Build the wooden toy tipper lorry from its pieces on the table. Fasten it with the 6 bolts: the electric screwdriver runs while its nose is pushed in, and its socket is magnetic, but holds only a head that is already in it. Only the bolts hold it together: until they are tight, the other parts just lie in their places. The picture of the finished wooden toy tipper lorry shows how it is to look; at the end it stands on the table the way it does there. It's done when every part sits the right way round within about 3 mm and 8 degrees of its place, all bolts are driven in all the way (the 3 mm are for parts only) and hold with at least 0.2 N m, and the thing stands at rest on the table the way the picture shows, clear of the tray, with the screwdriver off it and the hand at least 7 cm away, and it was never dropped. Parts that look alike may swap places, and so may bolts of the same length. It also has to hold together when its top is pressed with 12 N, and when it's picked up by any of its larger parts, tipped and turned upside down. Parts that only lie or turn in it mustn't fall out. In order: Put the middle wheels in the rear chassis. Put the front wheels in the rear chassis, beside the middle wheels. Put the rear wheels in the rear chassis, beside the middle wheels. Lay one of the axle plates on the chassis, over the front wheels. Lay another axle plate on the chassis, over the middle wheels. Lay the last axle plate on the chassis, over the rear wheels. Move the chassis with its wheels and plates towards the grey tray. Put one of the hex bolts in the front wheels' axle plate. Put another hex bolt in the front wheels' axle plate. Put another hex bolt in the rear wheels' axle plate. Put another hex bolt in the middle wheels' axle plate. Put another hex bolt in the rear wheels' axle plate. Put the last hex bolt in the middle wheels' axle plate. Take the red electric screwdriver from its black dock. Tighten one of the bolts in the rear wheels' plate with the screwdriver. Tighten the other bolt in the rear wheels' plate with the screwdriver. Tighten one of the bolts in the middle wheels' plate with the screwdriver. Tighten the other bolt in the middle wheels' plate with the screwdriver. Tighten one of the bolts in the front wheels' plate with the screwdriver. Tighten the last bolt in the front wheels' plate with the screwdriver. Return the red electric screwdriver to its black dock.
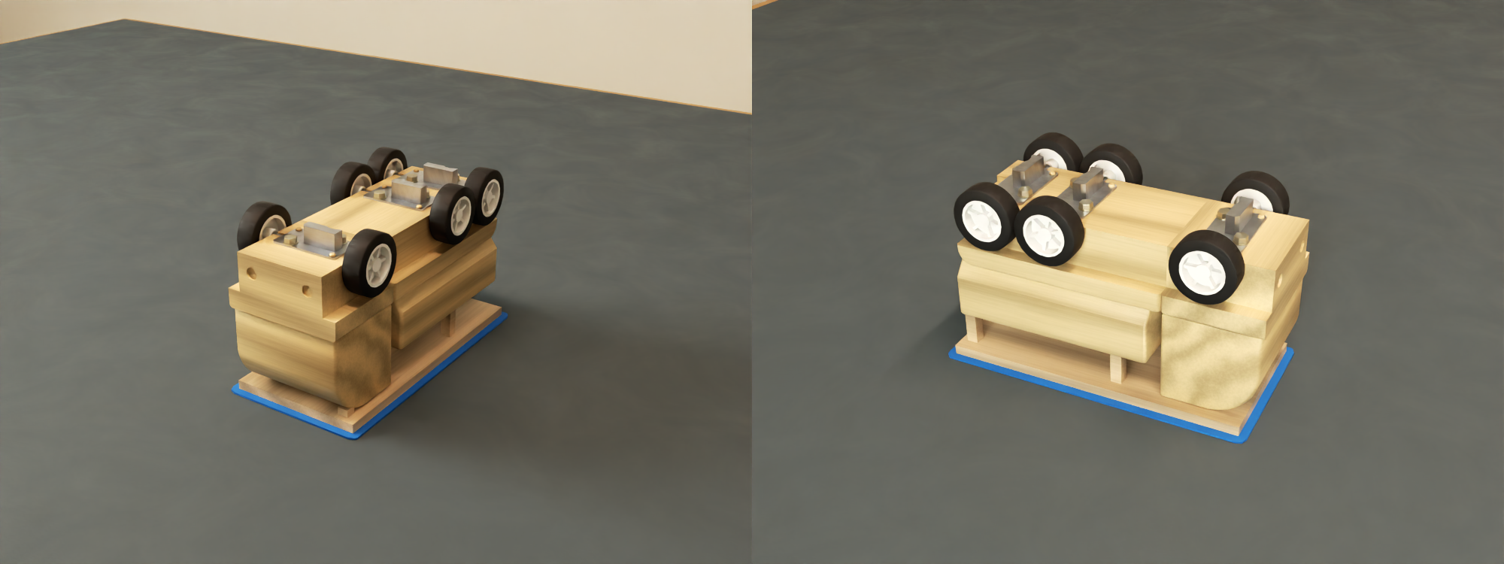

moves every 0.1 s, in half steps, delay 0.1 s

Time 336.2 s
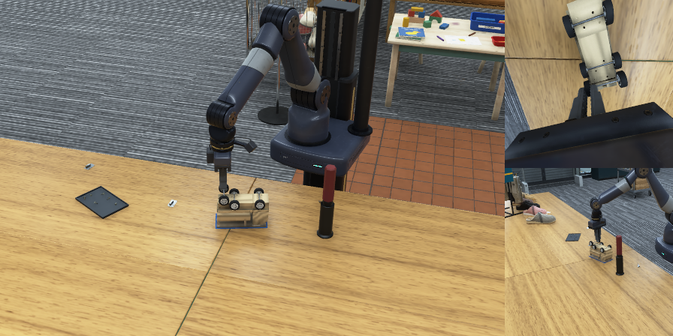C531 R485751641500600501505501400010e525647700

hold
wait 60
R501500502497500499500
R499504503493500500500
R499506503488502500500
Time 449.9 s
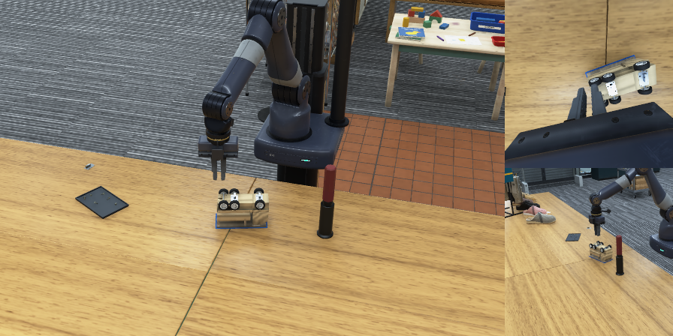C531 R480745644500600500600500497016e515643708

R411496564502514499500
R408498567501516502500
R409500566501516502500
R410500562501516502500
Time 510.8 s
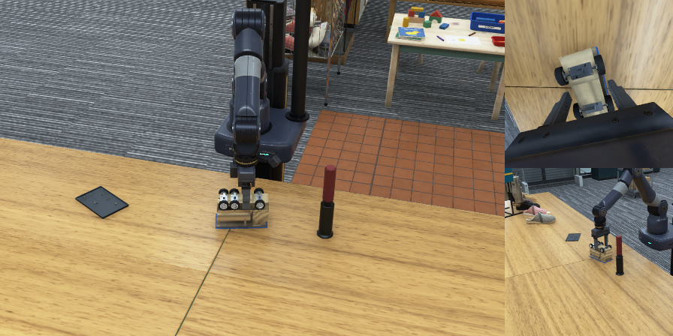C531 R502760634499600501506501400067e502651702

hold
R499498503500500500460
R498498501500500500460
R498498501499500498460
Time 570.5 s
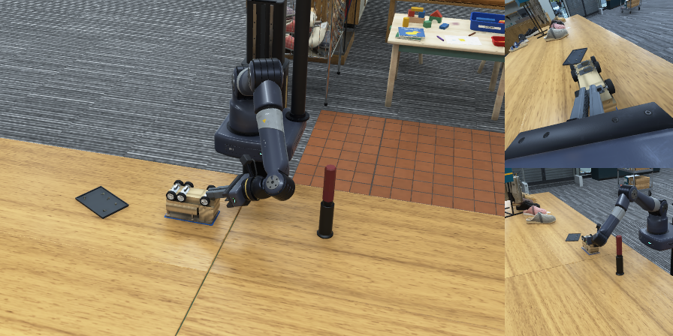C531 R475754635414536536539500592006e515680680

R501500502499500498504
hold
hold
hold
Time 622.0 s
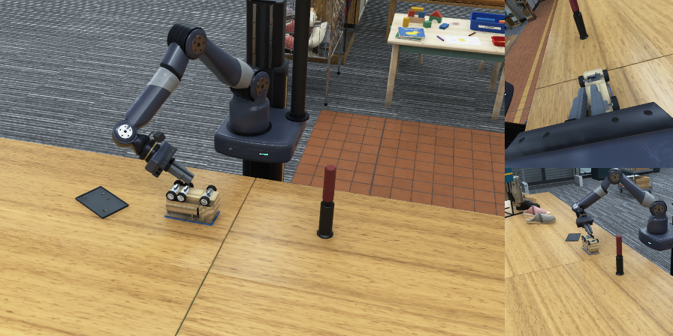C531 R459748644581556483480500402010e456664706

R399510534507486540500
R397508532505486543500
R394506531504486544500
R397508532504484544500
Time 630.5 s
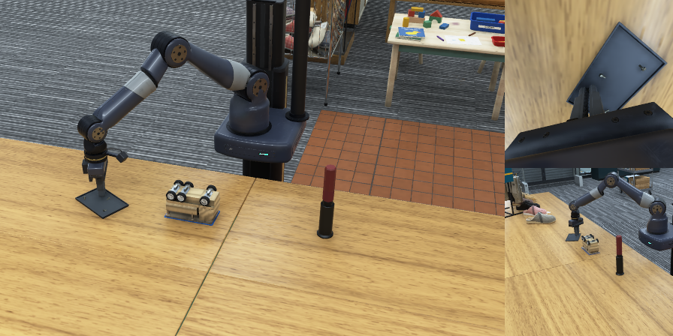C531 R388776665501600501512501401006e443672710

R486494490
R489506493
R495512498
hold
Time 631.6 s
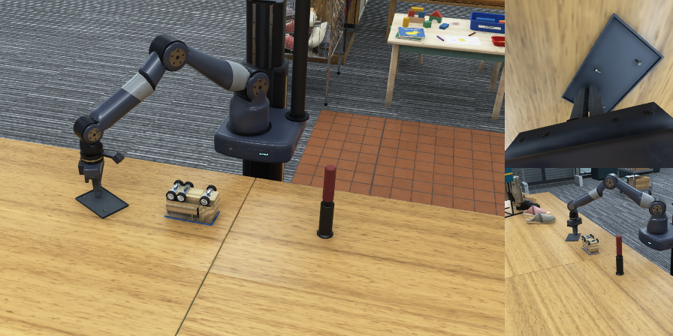C531 R386776663501600501512501401006e442675710

R503500501500500500500
hold
hold
hold
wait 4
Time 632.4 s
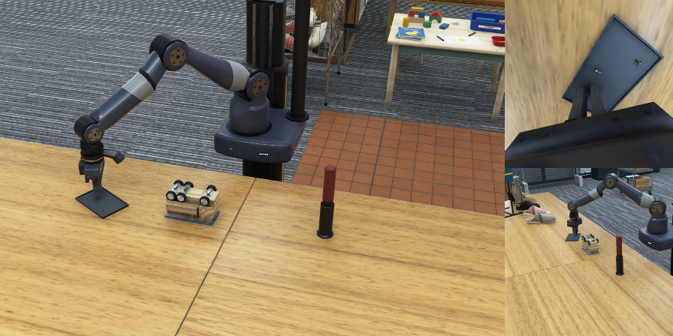C531 R386776663500600501512501401010e442675710

hold
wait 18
R500496500
R502486499501500502500
R504478500500500506500
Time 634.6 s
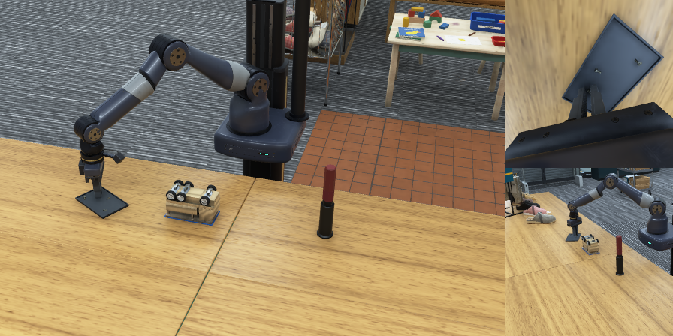C531 R386776663500600501512501401010e442675710

R511474502497500514500
R517476504497500520500
R518484504498500518500
R514492503498500511500
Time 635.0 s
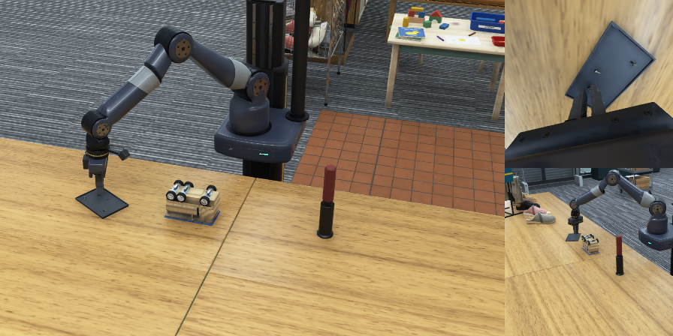C531 R388772663491600500512501401010e447667711

hold
hold
hold
hold
hold
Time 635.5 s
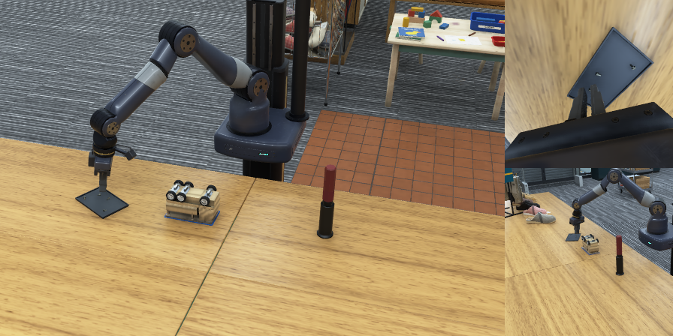C531 R390771663486599499512500401010e449664712

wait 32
R499502503500498500500
R494510502500496500500
R494516502500494500500
R498518501
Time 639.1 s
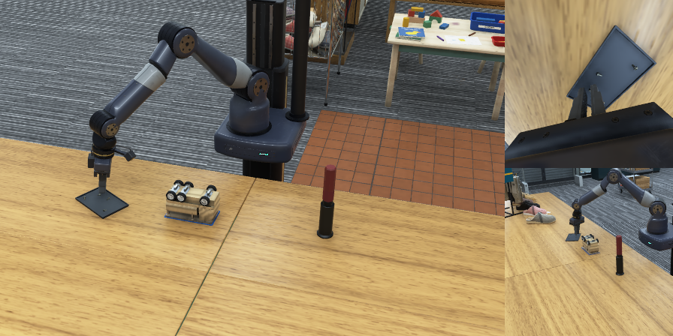C531 R389773664486599499514501401010e449665711

R500516500
R500510500
R500504500
R501504502
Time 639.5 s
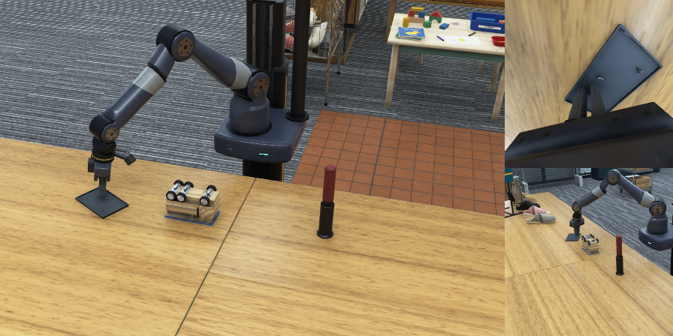C531 R388776663486599498515501401010e447667710

R501504502
hold
R501502502500500500490
hold
hold
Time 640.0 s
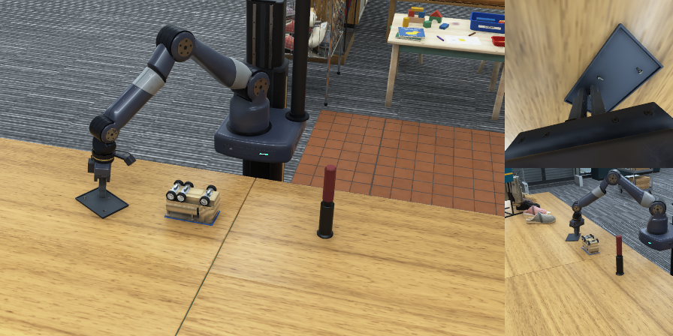C531 R388776663486599498515500401007e447668710

hold
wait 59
R503494501502502499500
R504482500501502497500
R523466493502504489500
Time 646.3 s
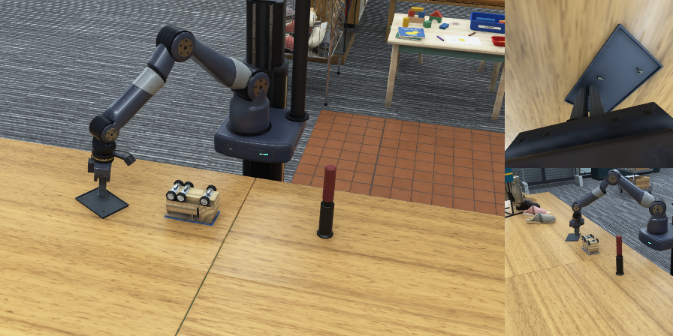C531 R389775663486599499514501401006e447668710

R551454487503508473500
R575450483504512460500
R589452481504516449500
R599450480503518439500
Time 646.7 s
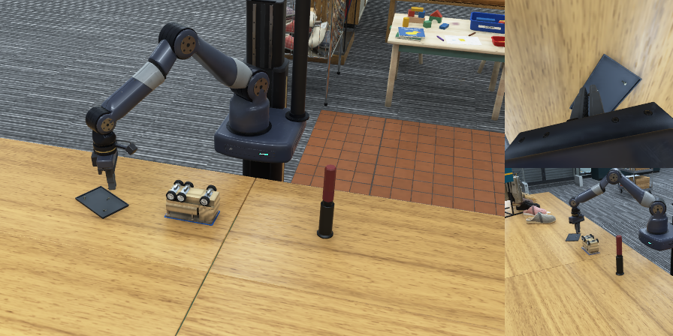C531 R398767661504600501509501400006e449666710

R600448477499520434500
R602444476495522431500
R602444476495522431500
R601444473492520434500
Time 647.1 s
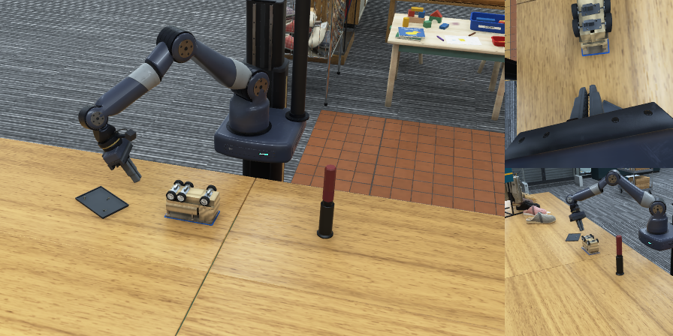C531 R423755655554584496492500400006e448668709

R598448470489518438500
R594458471490518444500
R584474475491516454500
R559496482492510469500
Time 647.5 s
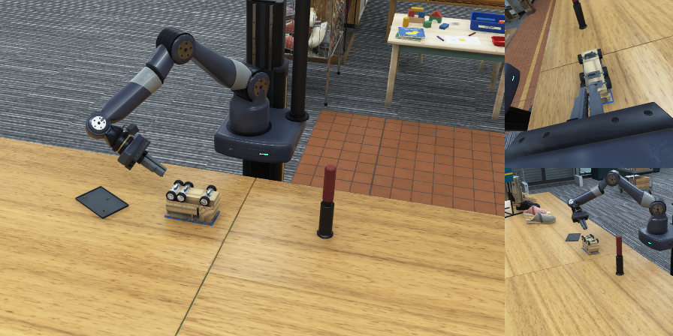C531 R444745648582554482478500402006e447669709

R527516492496504484500
R506520500500502494500
R501510502499502498500
hold
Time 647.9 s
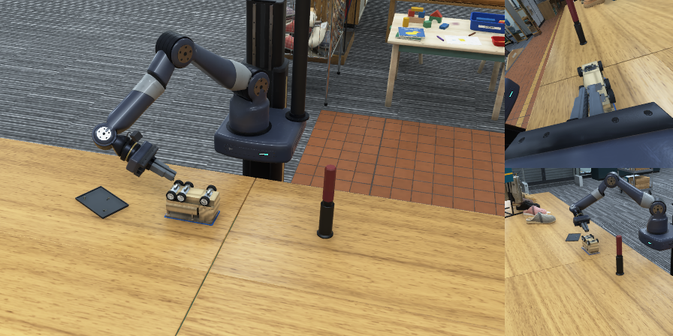C531 R449747646587544478475501403006e447671707

hold
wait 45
R501500502
R501510504
R501518504
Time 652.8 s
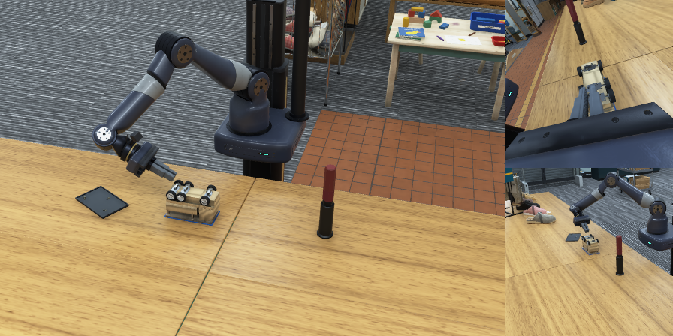C531 R449748646587544477475500403006e447671707

R501522504
R501520504
R501512502
R501504502
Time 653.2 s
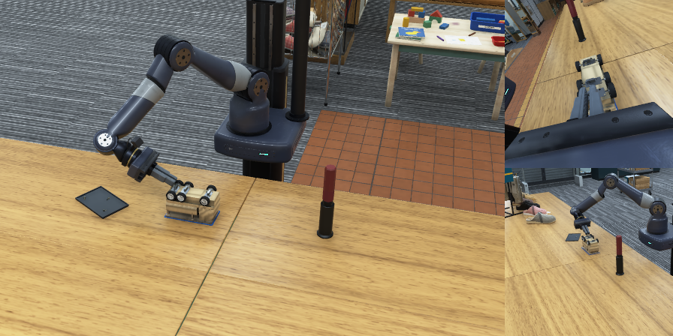C531 R449753647587544477475501403006e446674706

hold
R501500502
hold
R501500502
R501502502
hold
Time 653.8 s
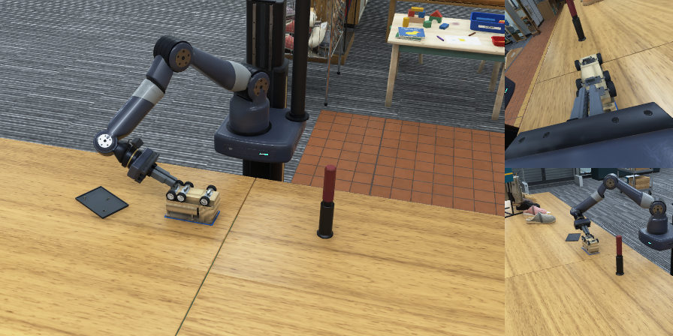C531 R449753647587544477475500403006e445674706

R501502502
hold
hold
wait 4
R501502502
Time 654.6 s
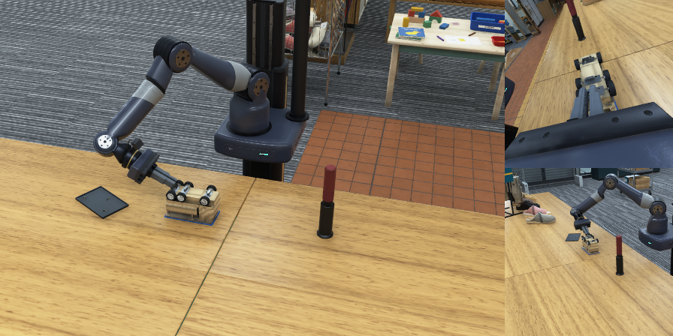C531 R449754647587544477475501403006e445674706

R501504502
hold
hold
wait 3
R501500502500500500515
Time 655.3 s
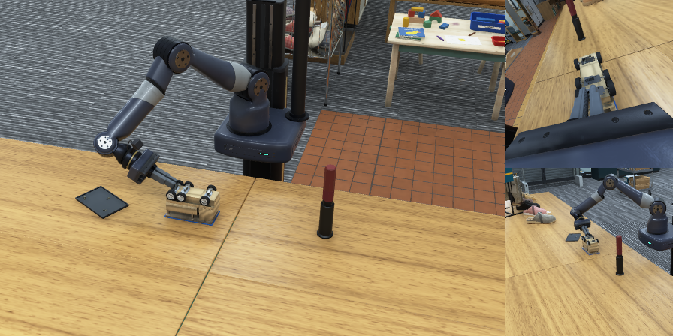C531 R449754647587543477474500403006e445675706

R501500502500500500504
hold
hold
hold
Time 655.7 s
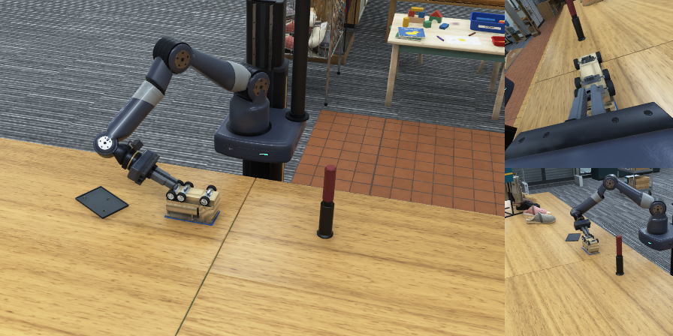C531 R449755647587543477474500403010e445675706

hold
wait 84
R499498503
R496496501
R496492501
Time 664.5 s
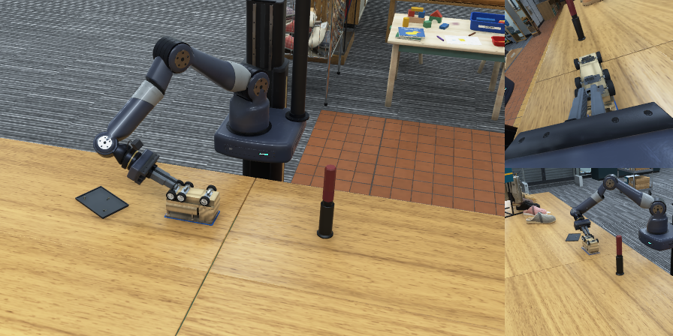C531 R449754647587543477474500403010e445675706

R496488501
R496484501
R498482501
R496476500501502502500
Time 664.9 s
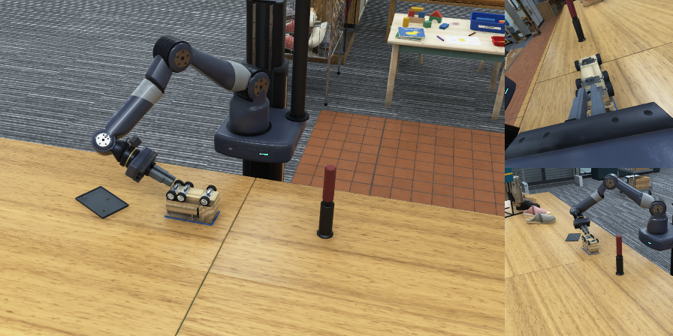C531 R448752647587544477474500403010e445674706

R488476496502508506500
R471488492505524513500
R456502486508538521500
R443514485514552527500
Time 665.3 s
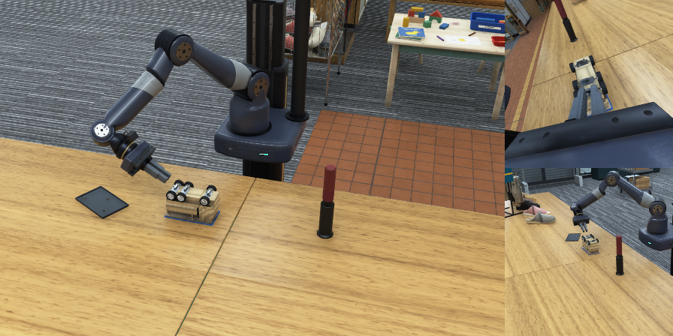C531 R443749645580550468462501407010e446670709

R437520485520560531500
R433520487525564531500
R437520487528566528500
R438522489533568524500
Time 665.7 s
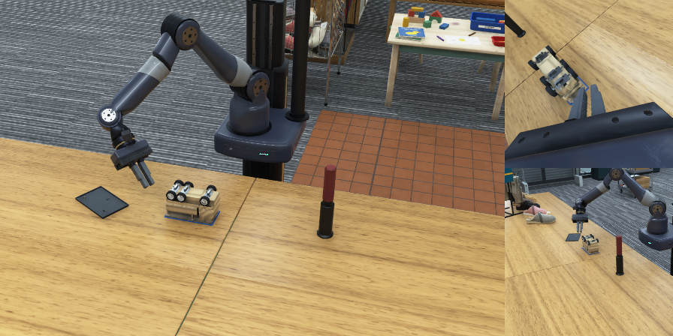C531 R429753642548572449426502433010e451660715

R440520495536568521500
R444518498536566516500
R444516500539566513500
R446516499541568506500
